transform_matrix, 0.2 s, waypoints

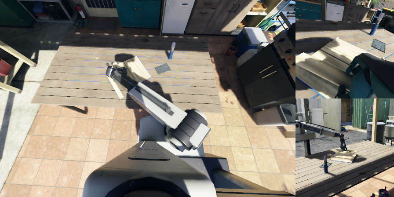R 593 453 62, 24 31 -92, 62 -78 -10, 13, tips 17 24 105, 17 72 105, 7 32 70, -8 29 64, -17 31 56. Base. Camera 9 175 884, 36 1 -93, 3 -100 0
matrix: 0.750 0.616 0.240 0.593 0.543 -0.781 0.308 0.453 0.377 -0.100 -0.921 0.062; gripper: 0.013; thumb: 0.017 0.024 0.105; index: 0.017 0.072 0.105; middle: 0.007 0.032 0.070; ring: -0.008 0.029 0.064; little: -0.017 0.031 0.056
base: 0.000 0.000 0.000

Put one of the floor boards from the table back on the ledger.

matrix: 0.761 0.600 0.247 0.625 0.526 -0.793 0.309 0.413 0.381 -0.105 -0.919 0.063; gripper: 0.000; thumb: 0.017 0.032 0.102; index: 0.019 0.064 0.102; middle: 0.007 0.032 0.071; ring: -0.008 0.029 0.063; little: -0.017 0.031 0.057
